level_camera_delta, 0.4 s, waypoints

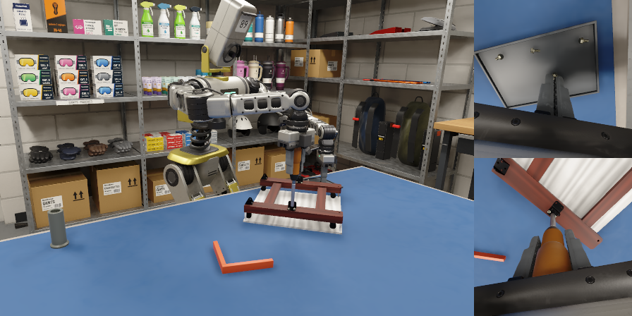R 180 315 1036, 0 100 1, 79 0 61, 35. L 380 492 1460, 0 100 0, -3 0 100, 2. Base. Camera 507, 0 26 96, 100 -1 0

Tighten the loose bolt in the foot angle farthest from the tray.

R506506498500500500466 L500501500500500500498 B500500500
